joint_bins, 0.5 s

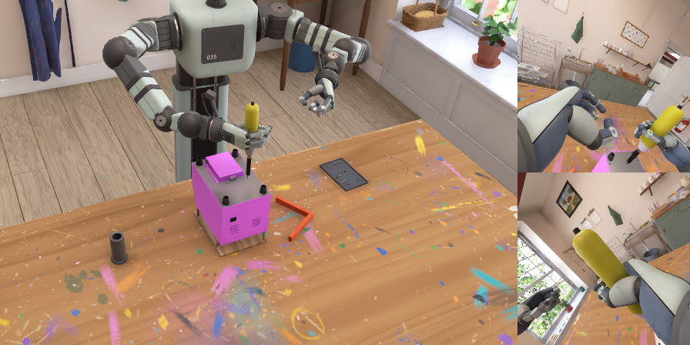R joints 112 33 39 81 -39 -4 25, 647 -55 372, 1 100 4, 100 -1 0, 0, tips 11 43 99, 18 41 104, 3 37 103, -9 38 100. L joints 82 44 121 98 39 16 -9, 628 57 404, 23 -93 -28, -97 -24 0, 6, tips 14 -26 90, 15 -53 91, 6 -37 62, -9 -34 56. Torso joints 711. Base. Camera 1753 -579 1218, -71 32 -63, 37 93 7

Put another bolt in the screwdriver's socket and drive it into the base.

123 128 128 125 125 127 126 1 128 128 128 128 128 128 128 128 128 128 128 128 139 115 133 116 149 131 127 18 128 128 128 128 128 128 128 128 128 128 128 128 131 128 128 128
